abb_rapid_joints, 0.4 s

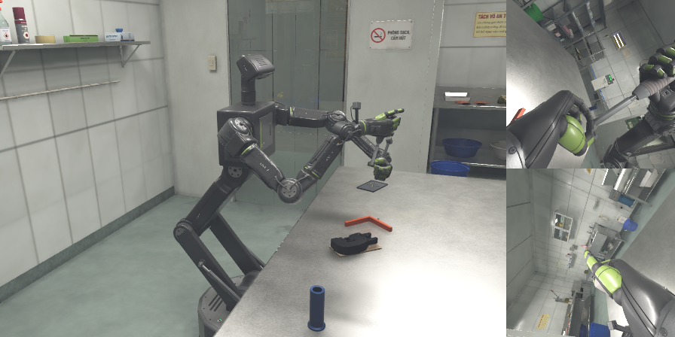R joints 50 12 -24 101 42 -45 110, 601 10 454, 21 94 26, 96 -15 -23, 0, tips 65 95 80, 22 54 84, 5 52 82, -12 49 80, -30 55 81. L joints 85 21 -122 55 36 64 160, 548 -13 246, -57 -80 19, -78 60 18, 0, tips 18 -43 106, 20 -51 107, 6 -45 62, -10 -43 56, -22 -42 51. Torso joints 396. Base. Camera 695 -1679 749, -35 89 -30, 93 36 -2
T_ROB_R: MoveAbsJ [49.9,12.2,-24.2,101.2,42.3,-44.8,109.7], vmax, fine, tool0;
T_ROB_R: g_MoveTo 0.0;
T_ROB_R: Set_thumb [65.1,94.9,79.8];
T_ROB_R: Set_index [22.3,54.2,83.6];
T_ROB_R: Set_middle [5.0,51.9,82.3];
T_ROB_R: Set_ring [-12.0,49.2,79.8];
T_ROB_R: Set_little [-30.2,54.6,80.8];
T_ROB_L: MoveAbsJ [85.0,21.3,-121.8,55.2,36.1,64.3,159.8], vmax, fine, tool0;
T_ROB_L: g_MoveTo 0.0;
T_ROB_L: Set_thumb [18.0,-42.6,106.4];
T_ROB_L: Set_index [19.6,-51.0,107.3];
T_ROB_L: Set_middle [6.5,-44.9,62.3];
T_ROB_L: Set_ring [-10.4,-42.6,55.9];
T_ROB_L: Set_little [-21.9,-41.9,50.9];
Set_torso [395.6];
Set_base [0.0,0.0,0.0];

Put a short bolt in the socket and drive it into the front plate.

T_ROB_R: MoveAbsJ [49.7,12.1,-24.2,101.2,42.1,-44.6,109.7], vmax, fine, tool0;
T_ROB_R: Set_thumb [64.0,95.4,79.9];
T_ROB_R: Set_index [22.2,53.6,82.0];
T_ROB_R: Set_middle [5.0,51.8,81.1];
T_ROB_R: Set_ring [-12.1,49.0,79.3];
T_ROB_R: Set_little [-30.2,55.3,81.4];
T_ROB_L: MoveAbsJ [85.3,21.6,-121.8,55.7,36.1,64.1,159.9], vmax, fine, tool0;
T_ROB_L: Set_thumb [20.1,-56.5,97.3];
T_ROB_L: Set_index [21.6,-39.2,99.3];
T_ROB_L: Set_middle [6.4,-44.8,62.7];
T_ROB_L: Set_ring [-10.1,-42.2,56.2];
T_ROB_L: Set_little [-21.5,-41.9,50.9];
